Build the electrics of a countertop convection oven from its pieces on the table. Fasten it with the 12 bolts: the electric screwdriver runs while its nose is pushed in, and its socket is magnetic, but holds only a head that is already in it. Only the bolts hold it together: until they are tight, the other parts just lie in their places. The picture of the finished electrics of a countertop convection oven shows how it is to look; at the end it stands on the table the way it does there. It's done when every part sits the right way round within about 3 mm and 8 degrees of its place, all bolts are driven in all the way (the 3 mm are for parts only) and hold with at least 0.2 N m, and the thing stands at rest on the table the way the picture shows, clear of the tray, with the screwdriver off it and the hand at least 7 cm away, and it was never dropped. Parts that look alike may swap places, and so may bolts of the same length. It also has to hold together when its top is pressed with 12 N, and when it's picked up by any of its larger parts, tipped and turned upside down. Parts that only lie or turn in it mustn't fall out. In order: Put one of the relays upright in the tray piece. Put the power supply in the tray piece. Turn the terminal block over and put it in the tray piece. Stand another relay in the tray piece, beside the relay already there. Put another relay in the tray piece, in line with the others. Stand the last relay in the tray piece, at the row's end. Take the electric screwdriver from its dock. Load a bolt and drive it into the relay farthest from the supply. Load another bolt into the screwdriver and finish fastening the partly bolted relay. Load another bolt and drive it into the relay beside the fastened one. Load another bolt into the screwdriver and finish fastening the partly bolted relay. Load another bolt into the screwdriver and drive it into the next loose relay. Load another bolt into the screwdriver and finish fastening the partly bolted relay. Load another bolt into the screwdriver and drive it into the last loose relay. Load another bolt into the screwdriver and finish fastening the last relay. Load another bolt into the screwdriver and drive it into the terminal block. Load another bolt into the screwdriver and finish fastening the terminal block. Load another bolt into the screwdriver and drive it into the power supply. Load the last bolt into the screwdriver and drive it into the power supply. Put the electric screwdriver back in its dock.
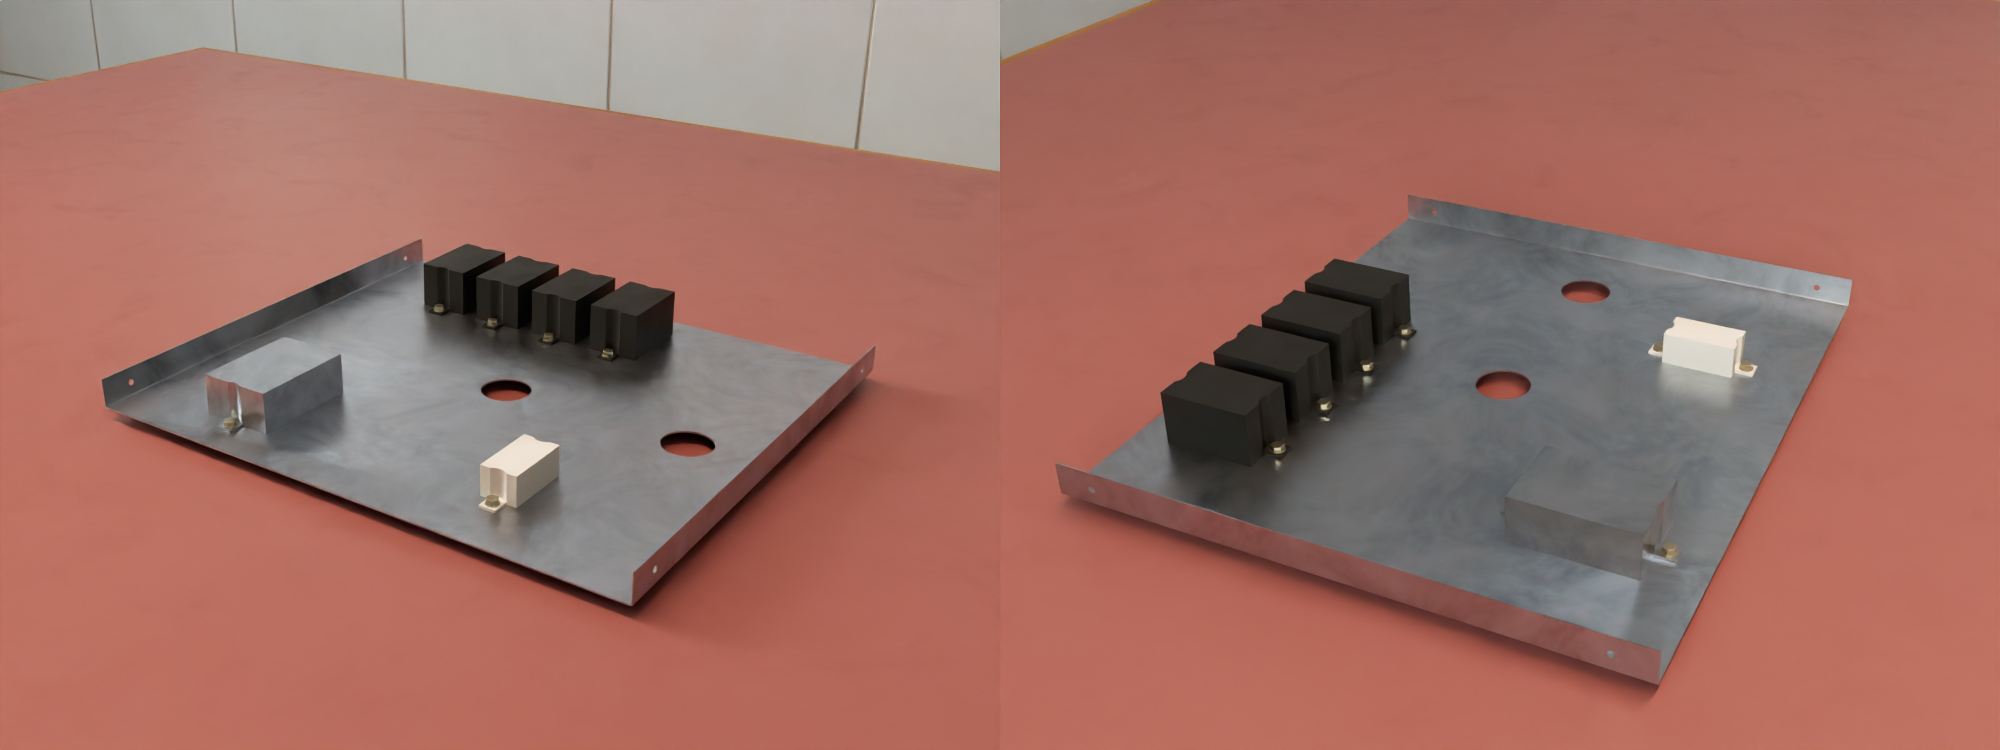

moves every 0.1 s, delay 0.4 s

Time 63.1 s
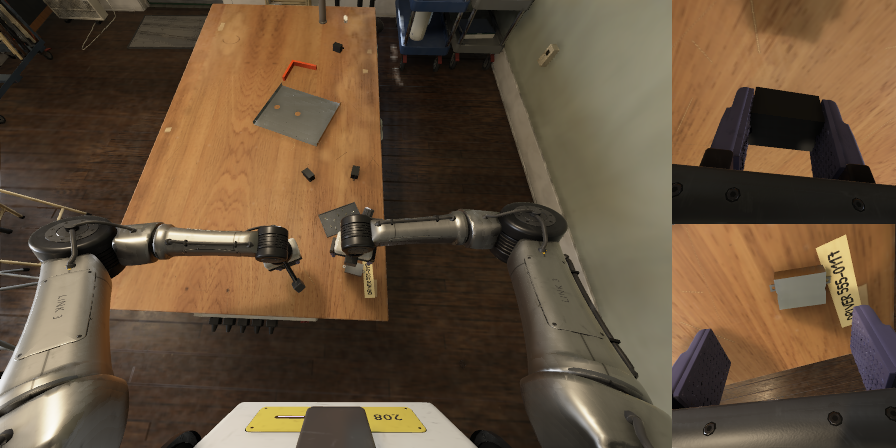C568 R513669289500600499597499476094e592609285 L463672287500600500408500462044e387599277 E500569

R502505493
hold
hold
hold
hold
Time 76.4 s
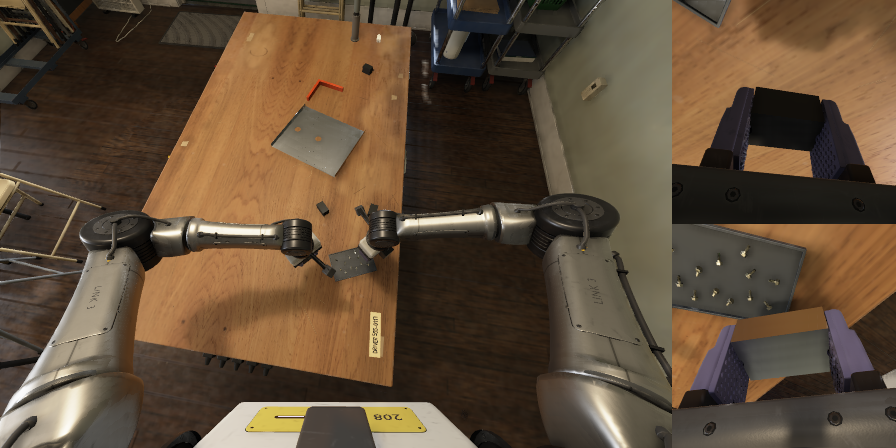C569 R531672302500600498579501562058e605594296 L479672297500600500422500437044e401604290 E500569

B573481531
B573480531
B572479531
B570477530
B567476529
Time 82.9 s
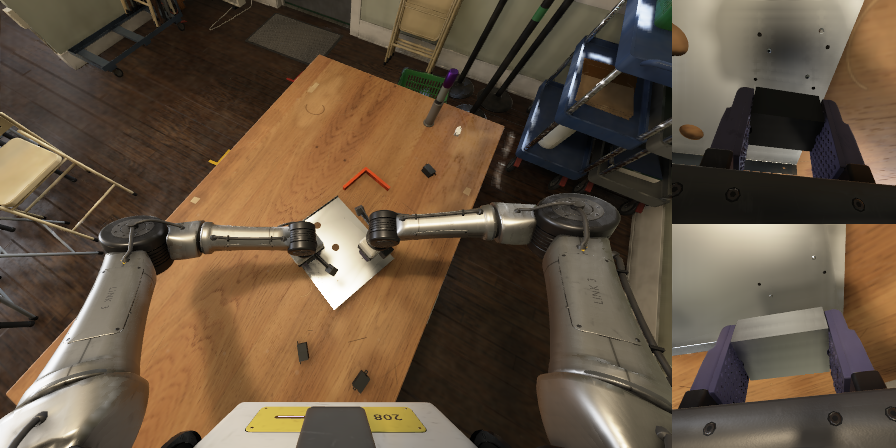C569 R527673296500600498579501562058e601595285 L477683294500600500422500438044e400610282 E500569

L498514500
L500509500
L501504501
L500502501
hold
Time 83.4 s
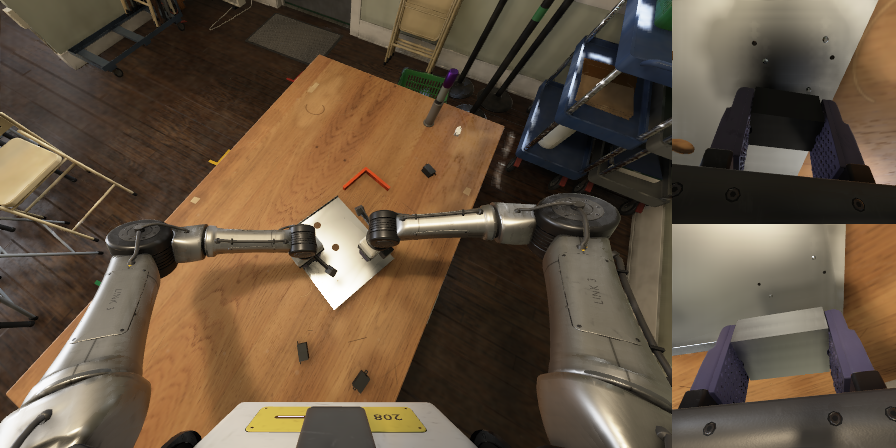C569 R527673296500600498579501562058e601595285 L476689294499600500422499437044e401613280 E500569

L499501500
L500501500
L500502500
L501502500
L500502500
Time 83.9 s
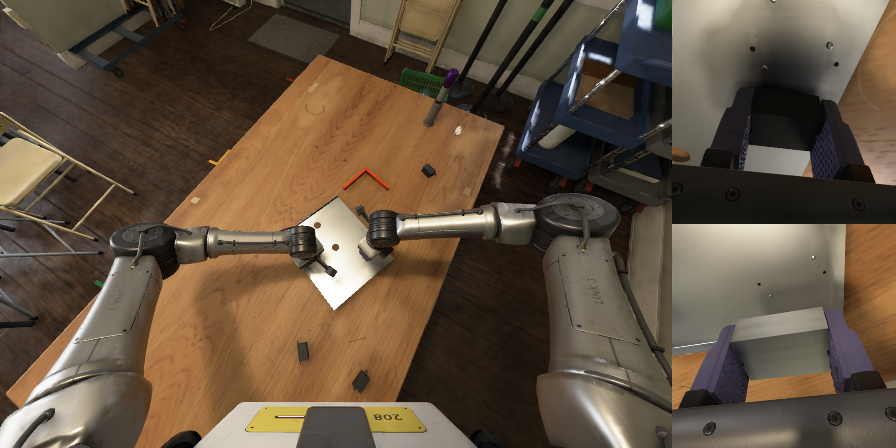C569 R527673296500600498579501562058e601595285 L476691294499600500422500437044e402614280 E500569

L500502500
L500502500
hold
hold
hold
hold
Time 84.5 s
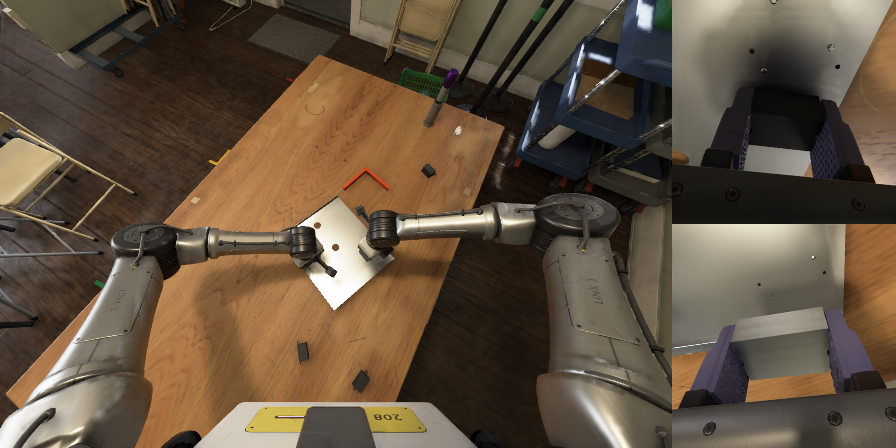C569 R527673296500600498579501562058e601595285 L476692294499600500422500437044e402614280 E500569

hold
hold
hold
L500502500500500500515
L500501500500500500512
hold
L500500500501500500500
L500500500
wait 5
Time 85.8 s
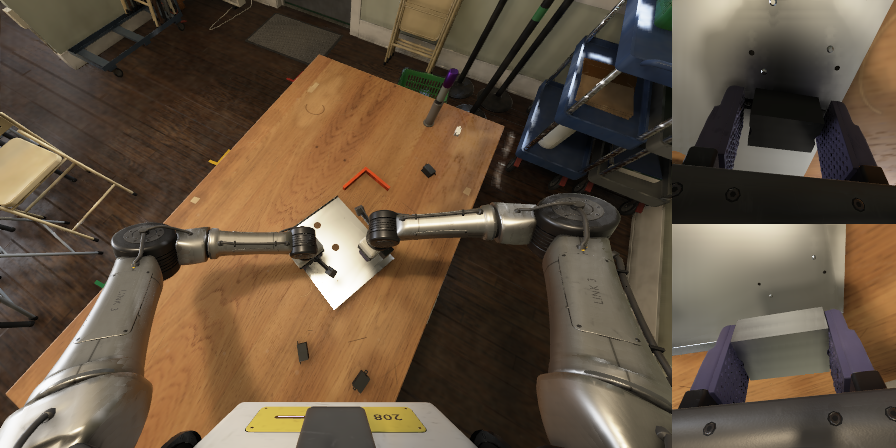C569 R527673296500600498579501562058e601595285 L476692294500600500422500437056e402614280 E500569

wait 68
R501502502 L500494500
R501507504 L500485501
R501514506 L501475501
R501519507 L501468501500500500538
R501519506 L501466501
R501515503 L500469500
R500508502 L500480500
L500491500
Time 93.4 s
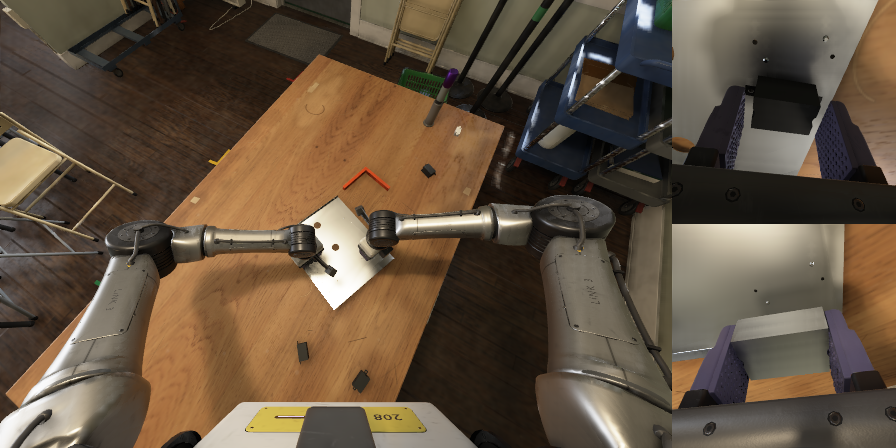C569 R528679299500600498579501561058e600598284 L476683294500600501422500437056e400610281 E500569

hold
hold
hold
hold
hold
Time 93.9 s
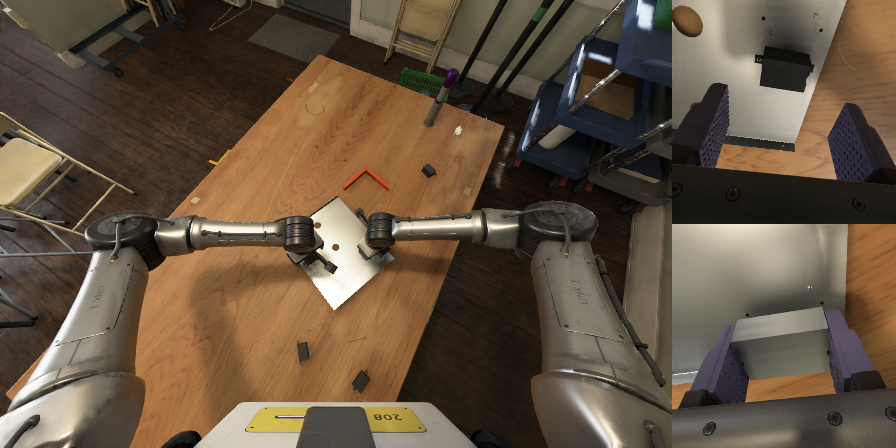C569 R528683299500600498579501561058e599601284 L476674294500600501422500437087e398606283 E500569

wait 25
R500502500
R501507500
R501512500500499500500
R500515500
R499513500
R499510499 L500500500
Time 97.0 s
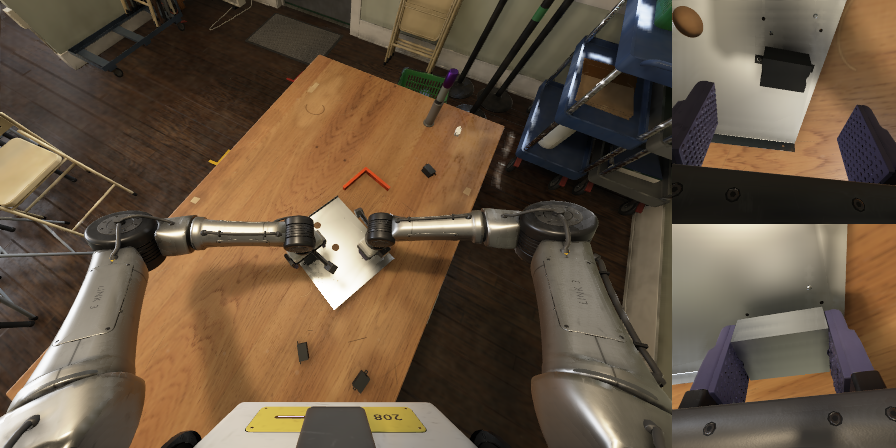C569 R528684299500600498579501561058e599602284 L476674294500600501422500437094e398606283 E500569

R500505500
hold
R500500501
hold
R499501501
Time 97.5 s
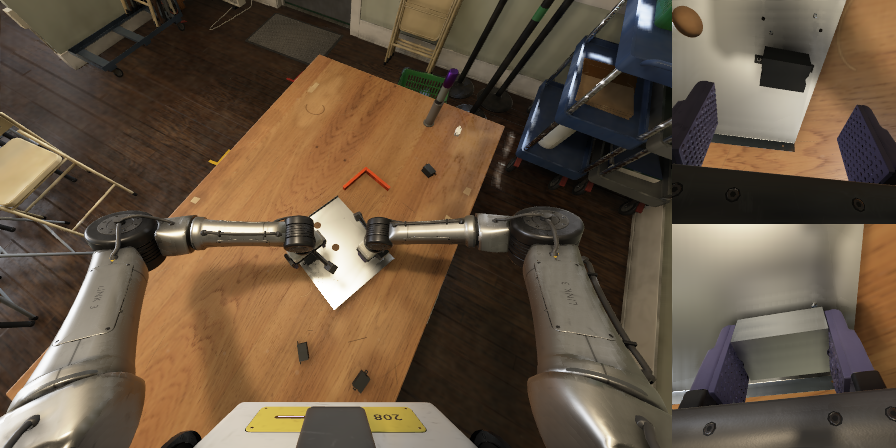C569 R528691299500600498578501562058e597605283 L476674294500600501422500437094e398606283 E500569

hold
R500501500
R500501500
R501501500
hold
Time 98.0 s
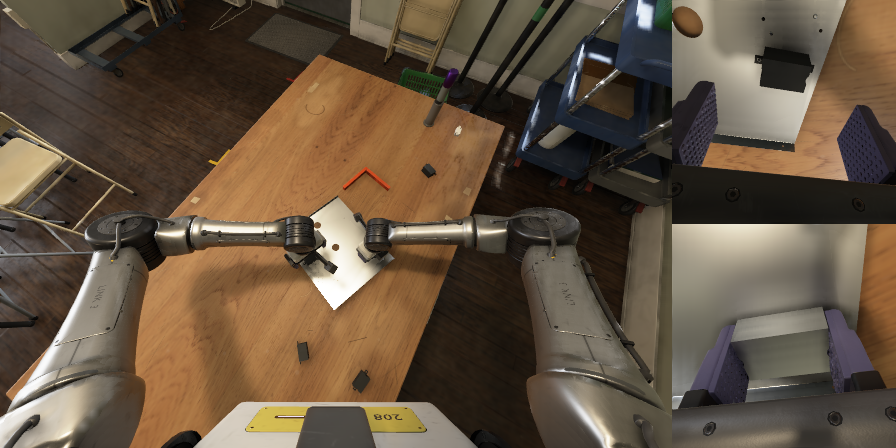C569 R528692299500600498578501562058e597606283 L476674294500600501422500437094e398606283 E500569

R501501501
Re498498502
hold
hold
hold
hold
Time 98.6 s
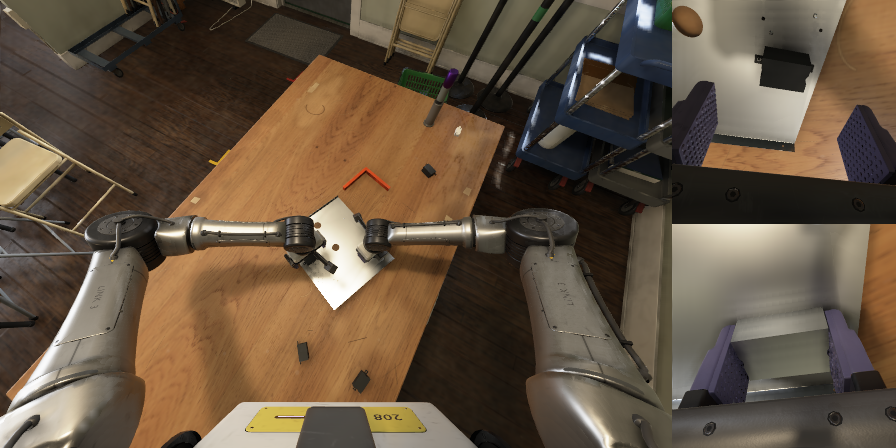C569 R528692299500600499578501562058e596606283 L476674294500600501422500437094e398606283 E500569

hold
R501502501499500500514
R500501501499500500513
R500500501
hold
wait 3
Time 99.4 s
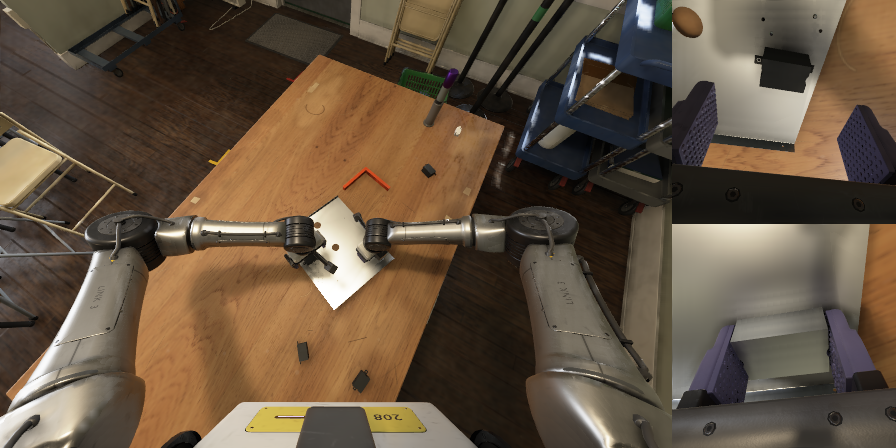C569 R528692300500600498578501562068e596605283 L476674294500600501422500437094e398606283 E500569

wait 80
R500499500
R500496499
R501491499
R505484501500502500500
R512481503500504500523
R522482506500508500500
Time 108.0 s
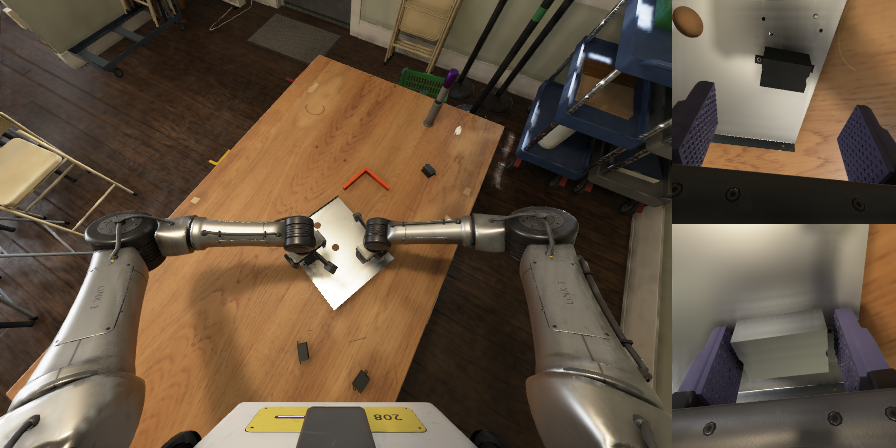C569 R528692299500600498578501562071e596605283 L476674294500600501422500437094e398606283 E500569

R532486508500512500500
R543490512499516499500e531486486
R549494514499518499500
R550496514499520499500
R549496513500521499500
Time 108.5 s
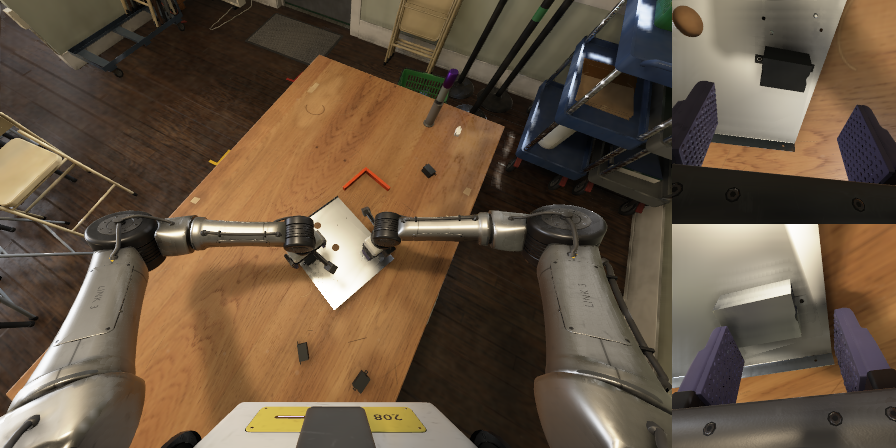C569 R536683301500600498585501553071e605600281 L476674294500600501422500437094e398606282 E500569

R549496513500521499500e525489481
R550497513500521499500
R551496514500522500500
R551496513500523500500
R551495512500523499500e517490483
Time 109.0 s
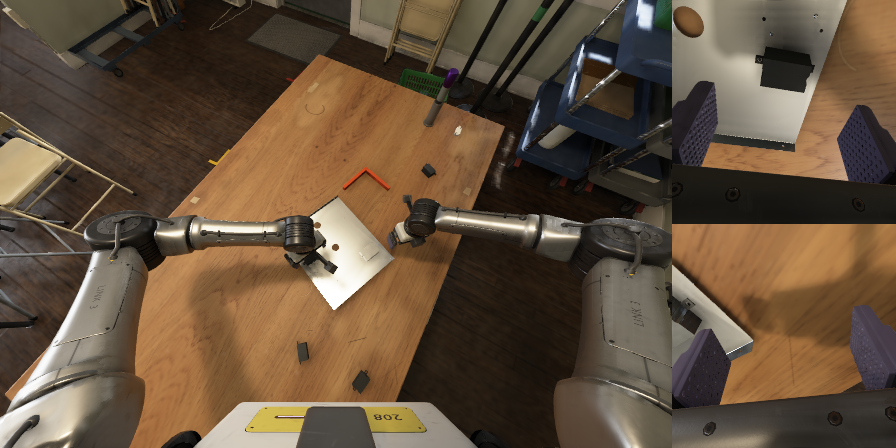C569 R561680308501600497598500520094e620594271 L476673294500600501422500437094e398606283 E500569

R549494511500523499500
R549492513501524499500
R550492513501524500500
R552491514501524500500
R552492514501524500500
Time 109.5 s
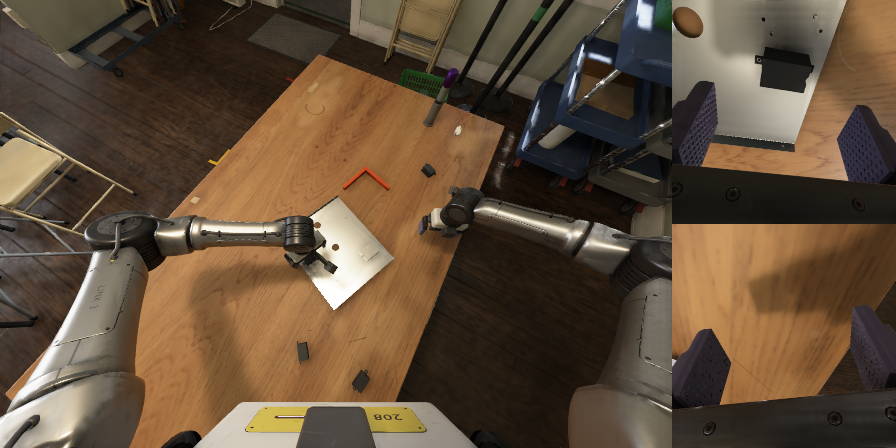C569 R588678315500600497598499479094e630589261 L476673294500600501422500437094e398606283 E500569

R547494514501523500500e505494494
R539496511501520500500
R526497508501514500500 L500500500
R516499504501508500500
R507500501
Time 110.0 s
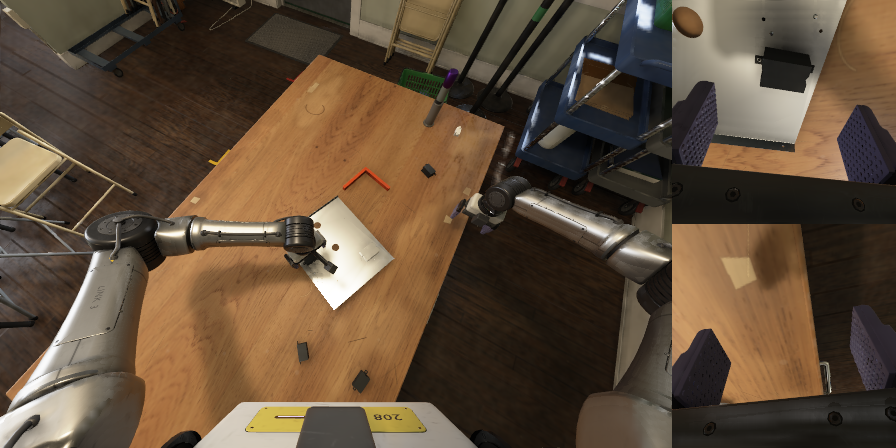C569 R614674322499600498580500440094e635587255 L476674294500600501422500437094e398606283 E500569

hold
hold
hold
hold
hold
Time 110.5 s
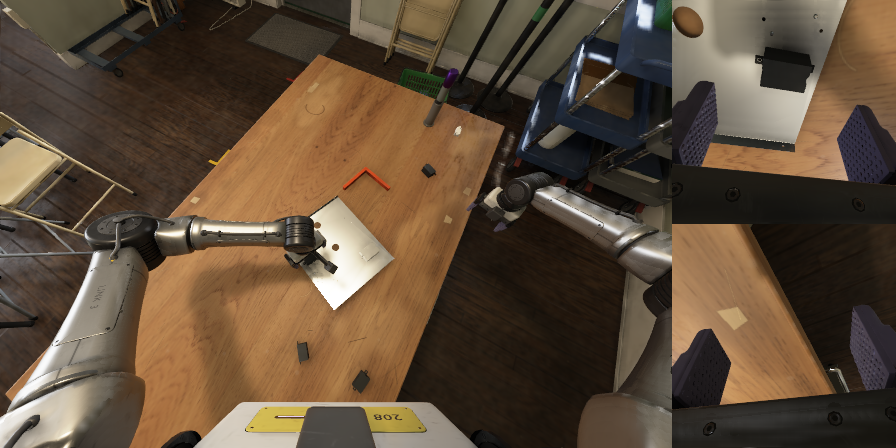C569 R622673324499600500570501429094e636586254 L476674294500600501422500437094e398606283 E500569

hold
B505497502
B513493506
B523487511
B532481515
B540476519
B546471523
B551467525
B555464527
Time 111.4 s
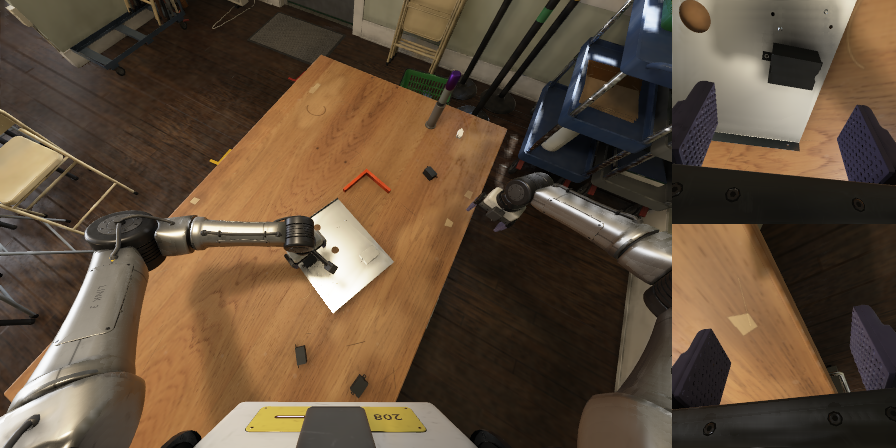C569 R619669330499600500571501430094e634582261 L474669299500600501423500436094e397602287 E500569

B557461528
B557459529
B555459529
B552459528
B548461525
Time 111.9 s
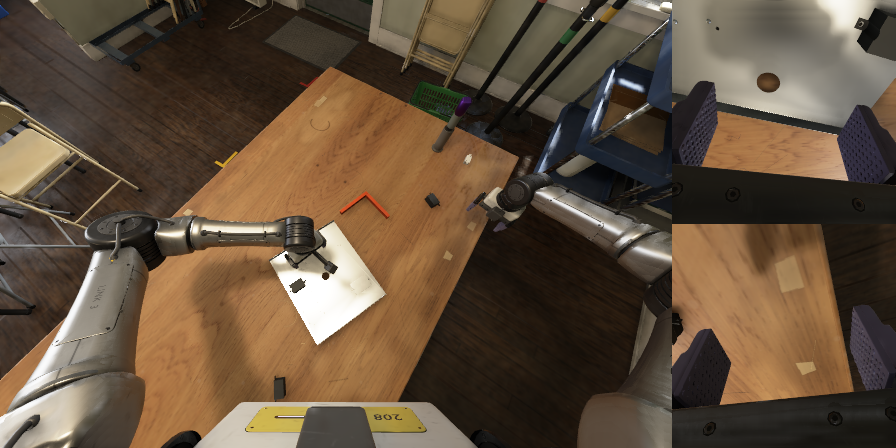C568 R622674329499600500571501429094e638587264 L477674299500600501422500437094e400606290 E500569

B543464523
B536469520
B528474516
B520480511
B512488507
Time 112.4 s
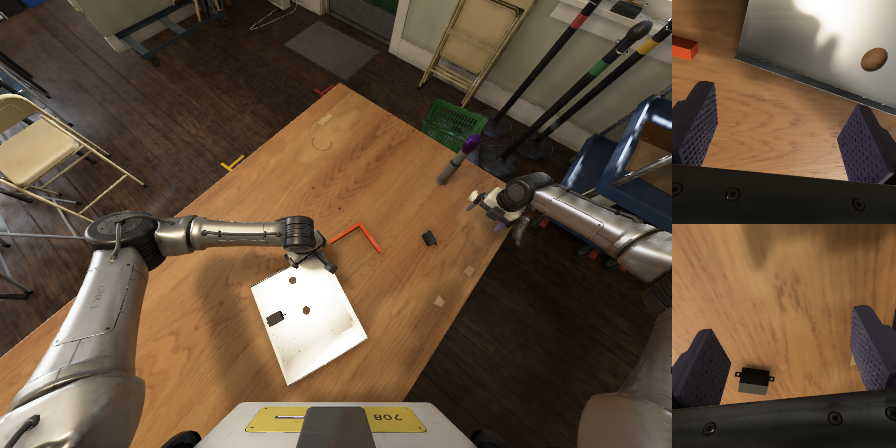C569 R625672327499600500572501430094e641585261 L480672295500600501423500436094e403605283 E500569

B506495503
hold
hold
hold
hold
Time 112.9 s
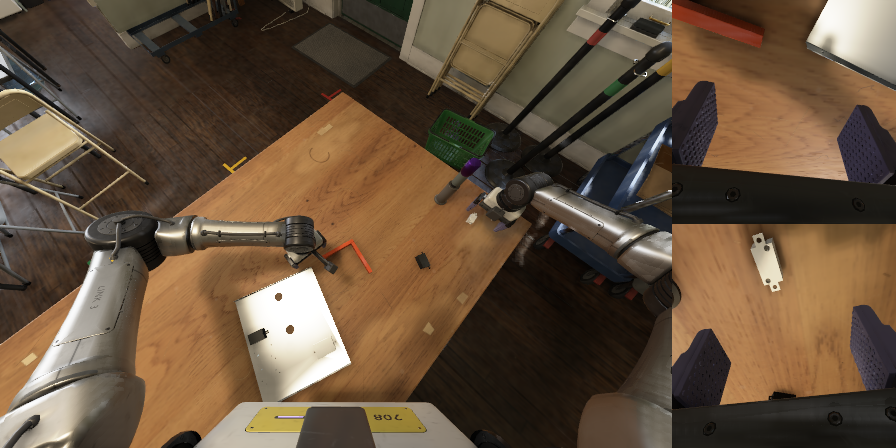C569 R623672324499600500570501429094e636585254 L478673294500600501422500437094e399605282 E500569

hold
hold
hold
hold
hold
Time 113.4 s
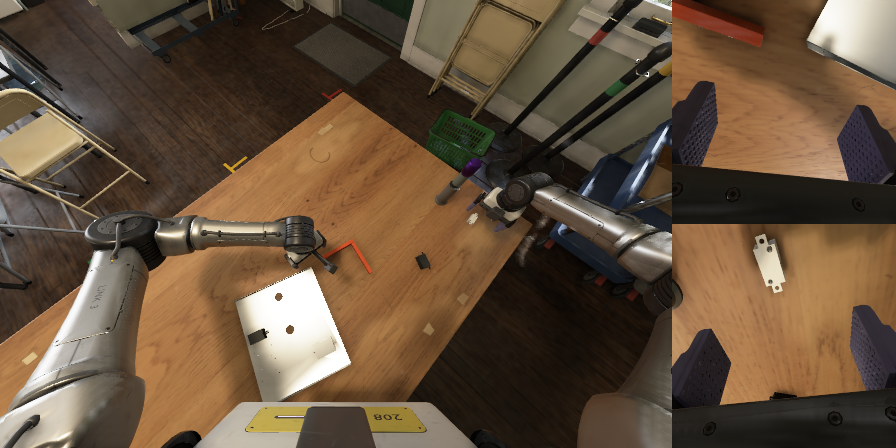C569 R623672322499600500570501429094e636585253 L477673293500600501422500438094e399605282 E500569

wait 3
R499507502
R498517504
R497523505
R498523504
R499516503
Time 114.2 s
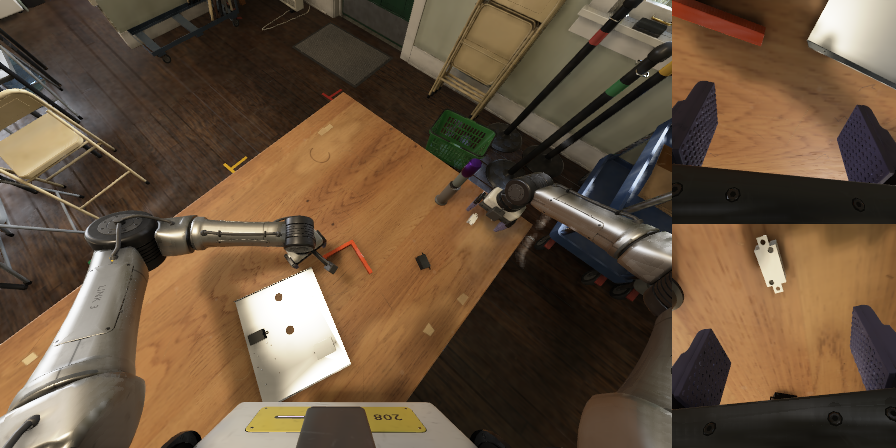C569 R623673323499600500570501429094e636586253 L477673293500600501422500438094e399605282 E500569

R500507501
hold
R500500500
hold
hold
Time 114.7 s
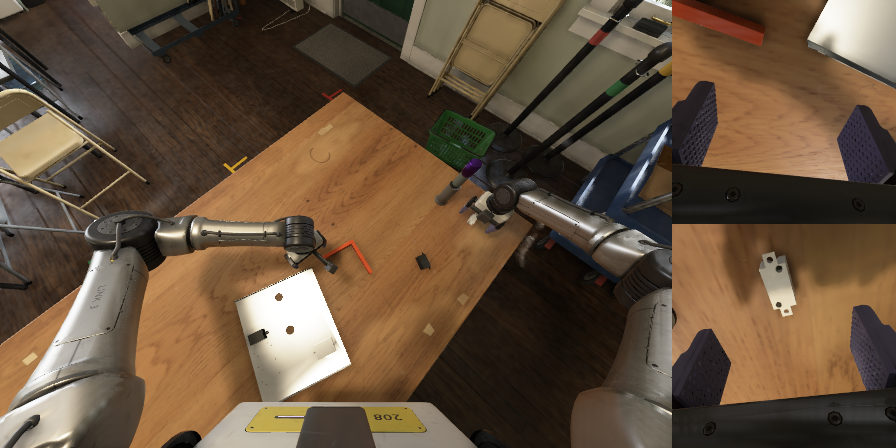C569 R622682324499600500570501429094e632591257 L477673293500600501422500438094e399605282 E500569

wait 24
R501501501500499500460
R506506506500496500460
R511512510500494500460
R510517510500494500500
R506517507500496499460
R502515503500498499460
R502512500500499500466
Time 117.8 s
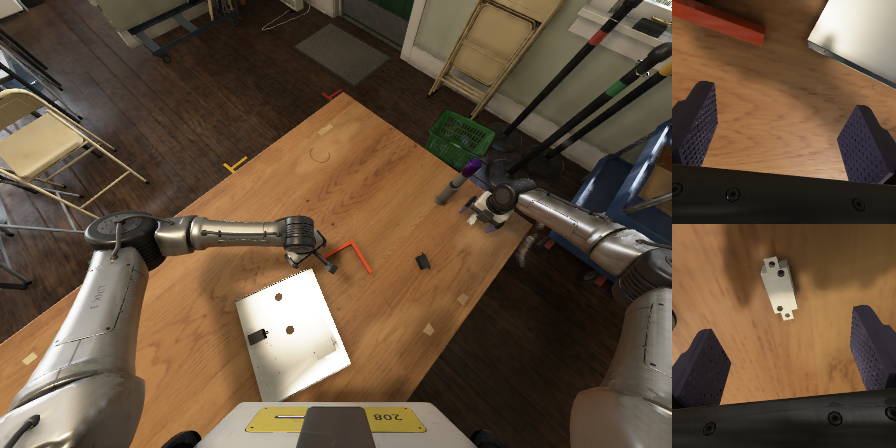C569 R624684326499600500573501431094e630593258 L477673293500600501422500438094e399605282 E500569

R501506500500500500500
R501502500
hold
R500500500500500500460
hold
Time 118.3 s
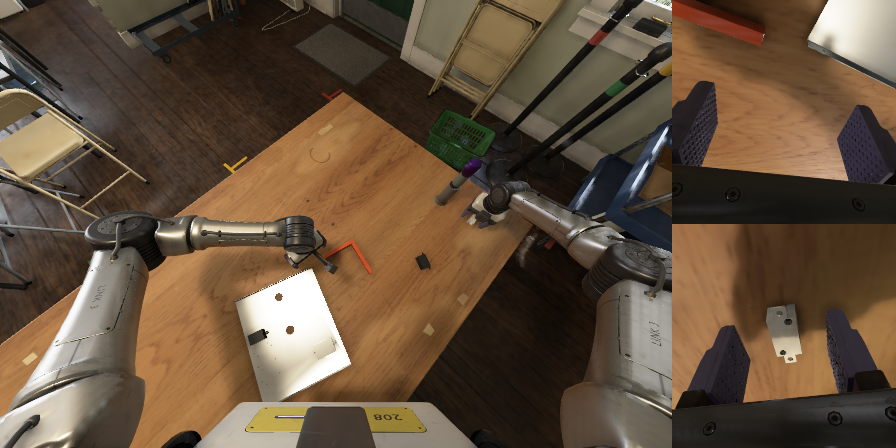C569 R626691328499600499576501435052e626598261 L477673293500600501422500438094e399605282 E500569

hold
hold
hold
hold
hold
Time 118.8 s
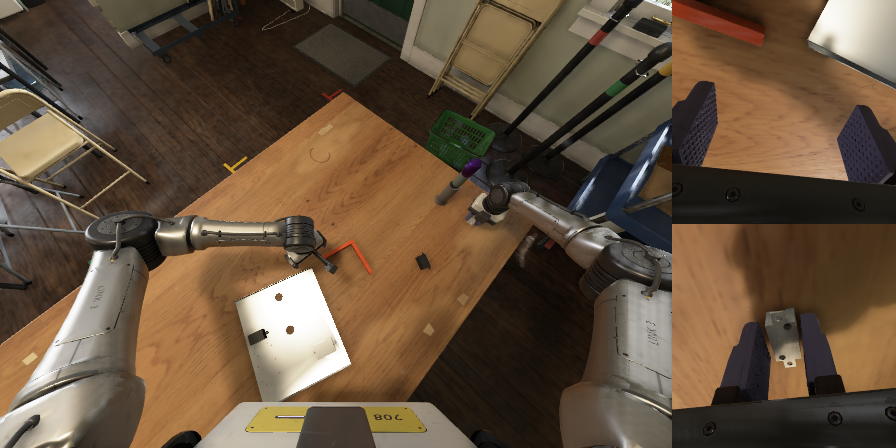C569 R626691328499600499576500435019e626598261 L477673293500600501422500438094e399605282 E500569

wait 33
R500498500 L500499501500500498478
R500493500 L501498503499501496500
R499485500 L502497505498503491500
R497477500500499501500 L505496508496504485500
R491472500501496504500e513481493 L506494511495505479500
R482474498503493508500 L508491514495507475500
R470479496505488512500 L508489515496507472500
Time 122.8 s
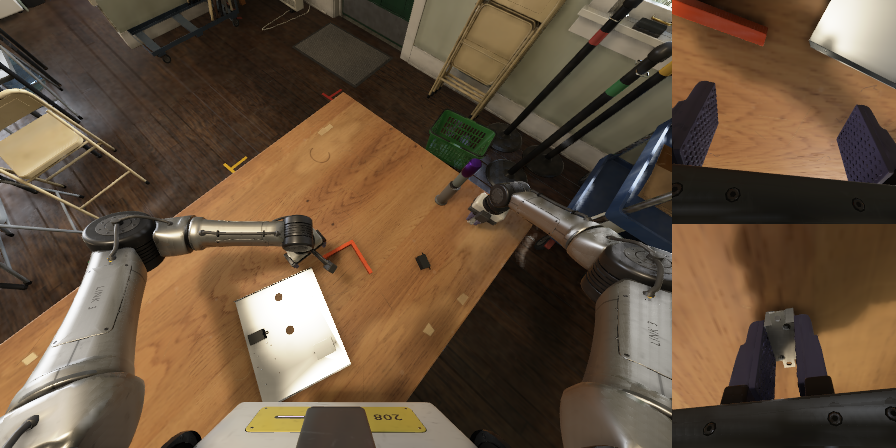C569 R626690328499600499576500435018e627596260 L478672294504600500421503439084e397605281 E500569

R458485493507484516500 L508488515496507470500
R450489492509481519500 L507487515496507470500
R447489490511480520500 L508486516497506470500
R446489489513480520500e506504487 L509486516498505470500
R447489490514481520500 L508487515498505470500
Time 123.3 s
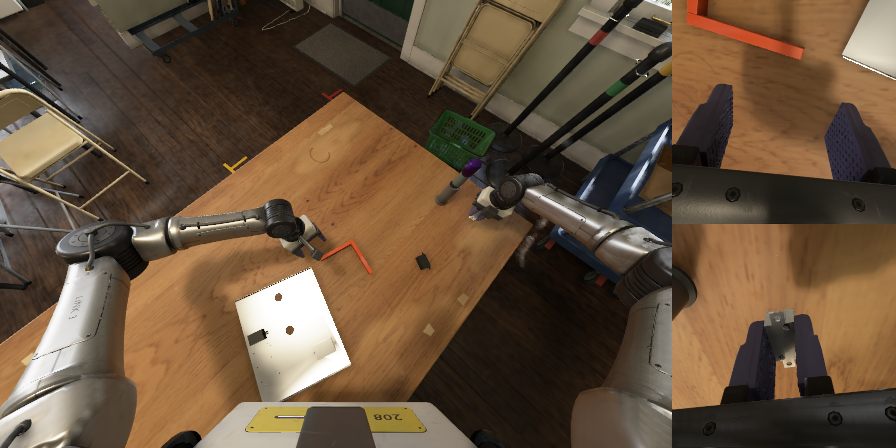C568 R617676329486599504584514447018e635589256 L482667299543590489423531445072e389606272 E500569

R447489491516481520500 L507487515499505469500
R447487490517482520500 L507486516499504469500
R446485489519483519500 L508485515500503470500
R445485490520485518500e498517492 L510485513500502471500
R445485490521486518500 L512488510500501475500
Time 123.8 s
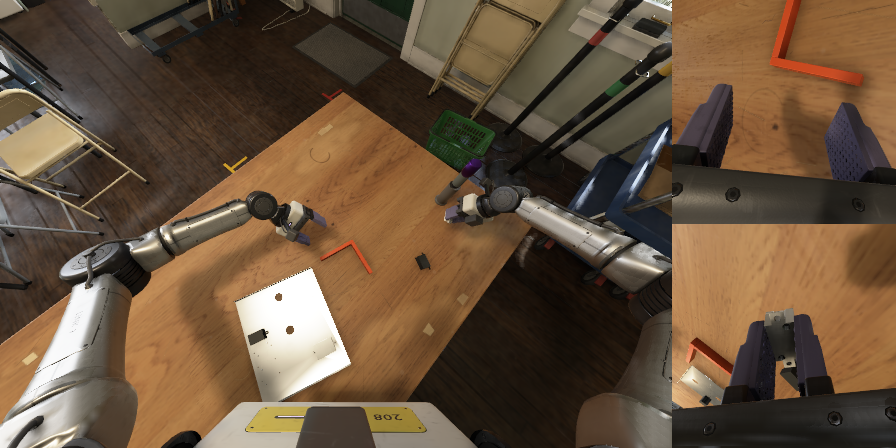C569 R589671323451586514584551484018e637593248 L485661308581554478442565451072e388618266 E500569

R445485489522487518500 L515491506500501481500e530526492
R446485488523489518500 L520494501500501487500
R448487489524491518500 L526498497500500493500e526518495
R449487489525492517500 L528498495500500497500
R447486489526493516500 L529499493
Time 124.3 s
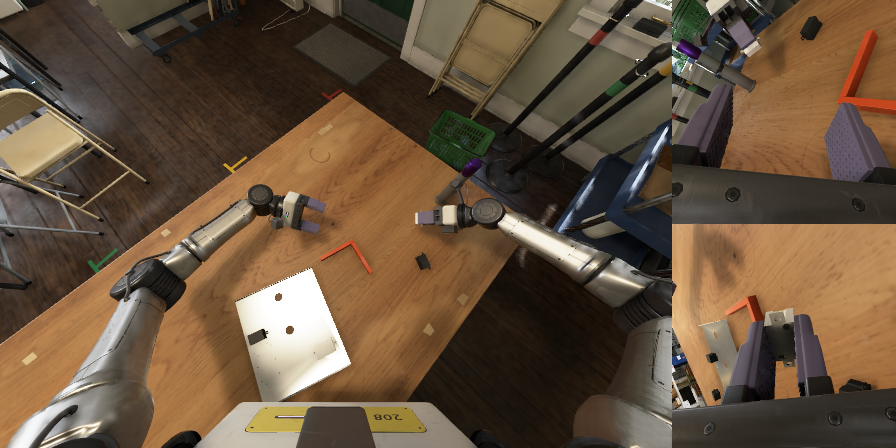C569 R561663318422558522562573528018e635603243 L490653315596509474478585452072e401632262 E500569

R450486490525495516500e470545487 L527499492
R456488492522497515500 L524500493
R467490494518498511500 L519500495
R477494495513499507500 L514501498
R488497497507500504500 L508501499
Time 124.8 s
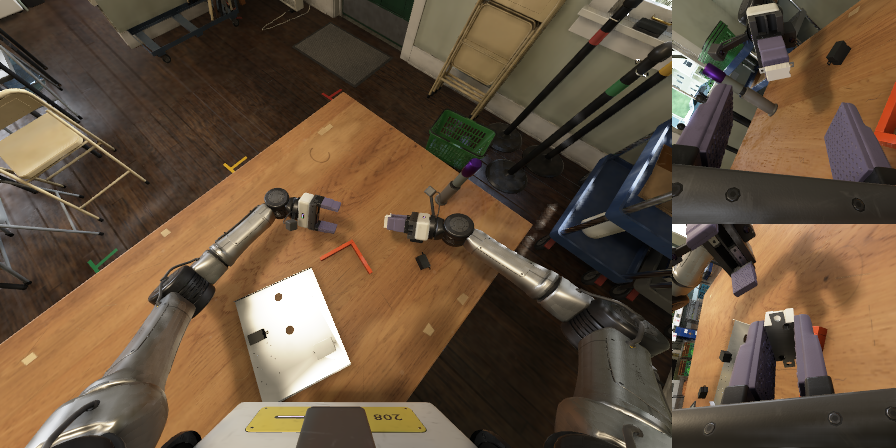C569 R533656312406521526534566568018e623625237 L504652313596500473486587452072e412638261 E500569

R495499499503500502500
L501500500
hold
hold
hold
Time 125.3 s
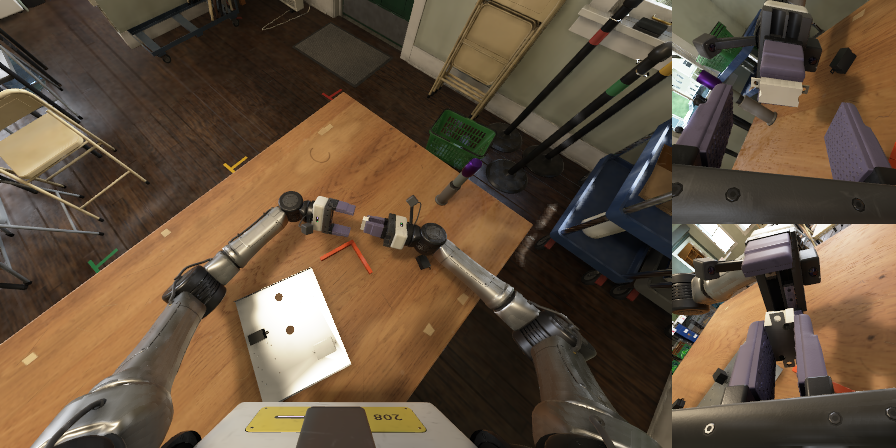C569 R520652310404500527523552583018e613636233 L511652311596500473486587452072e416639261 E500569

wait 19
L500500500500500500486
L503500499
L507500499
L512500498
L514499498
L514499498e507499503
L511499498
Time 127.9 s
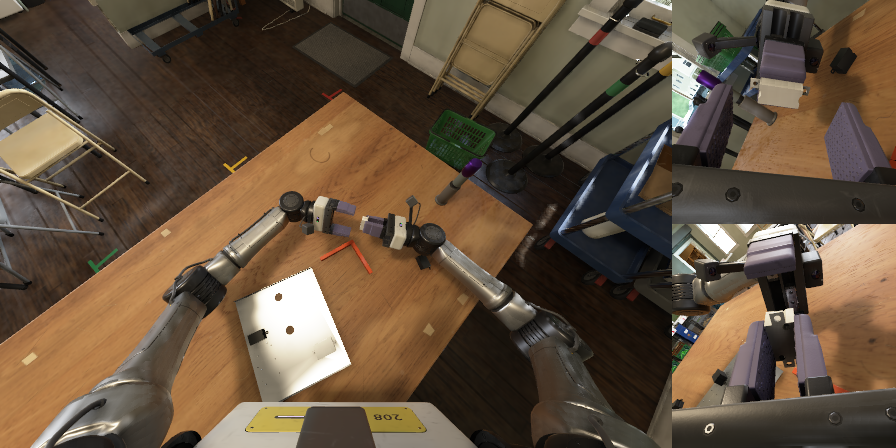C569 R520652310404500527523551583018e613636233 L512652311596500473486587452071e417639261 E500569

L507499499
hold
hold
L500501500500500500460
L500500500500500500460
